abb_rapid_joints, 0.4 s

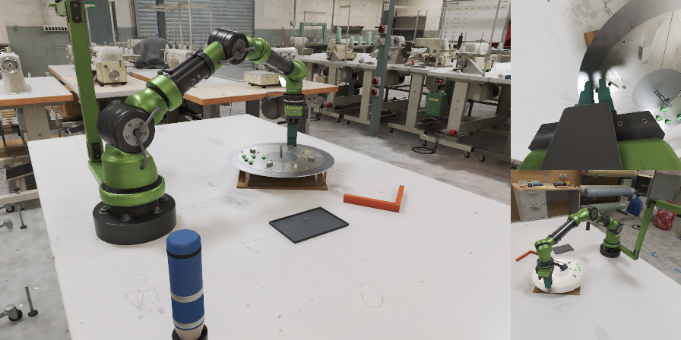R joints -12 56 11 54 -33 83 31, 549 164 65, 0 0 -100, -56 -83 0, 13. Camera -172 -743 401, 51 79 -35, 84 -54 1
MoveAbsJ [-11.7,56.5,10.7,54.3,-33.4,82.8,31.4], vmax, fine, tool0;
g_MoveTo 13.1;

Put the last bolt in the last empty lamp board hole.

MoveAbsJ [-12.0,56.0,10.6,53.5,-33.7,84.3,30.8], vmax, fine, tool0;
